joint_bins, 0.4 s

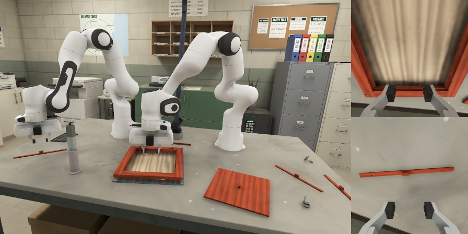R joints -18 17 -14 140 10 24 -78, 467 -622 88, 0 1 -100, -62 79 1, 48. L joints 29 23 14 127 -11 31 61, 457 -20 100, 0 0 -100, -17 98 0, 45. Camera 1290 262 494, -95 -20 -25, -21 98 3

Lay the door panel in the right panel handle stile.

110 142 135 124 137 117 98 153 128 129 128 127 128 129 128 143
